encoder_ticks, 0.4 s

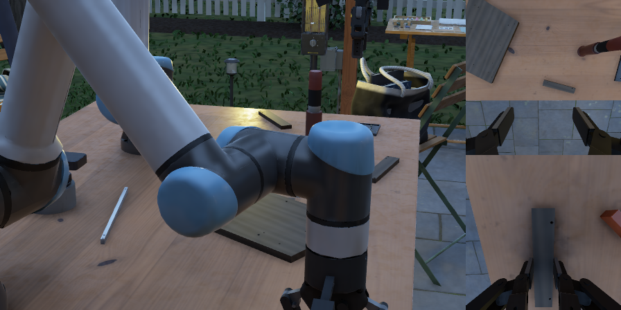R joints -15 23 114 137 90 78, 611 -430 790, 0 0 -100, -100 6 0, 29. L joints -1 3 95 98 90 -1, 569 296 1053, 0 0 -100, 0 100 0, 85. Camera 687 -1263 1324, -23 92 -31, 97 24 0
1876,2308,3343,3603,3073,2938,29,2035,2078,3133,3163,3072,2035,85

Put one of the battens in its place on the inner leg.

1883,2257,3322,3532,3073,2945,15,2035,2078,3133,3163,3072,2035,85
